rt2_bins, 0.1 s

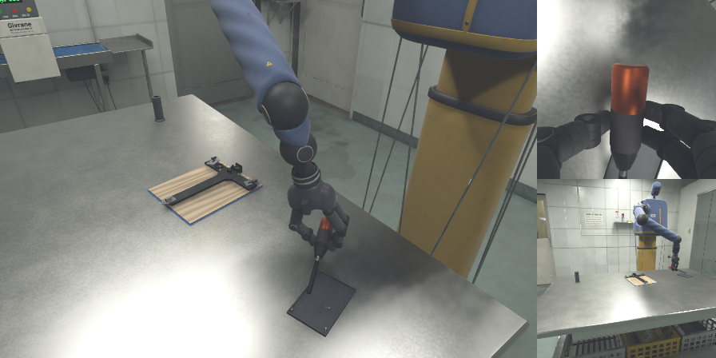R 580 58 74, -23 14 -96, -55 80 25, 27, tips 0 -25 176, 15 23 177, -15 24 177. Base. Camera 1064 524 669, -48 -69 -54, -82 57 0

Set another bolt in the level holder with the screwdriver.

0 127 123 124 124 117 130 235 128 128 128 128 128 128 128 128 128 128 128 128
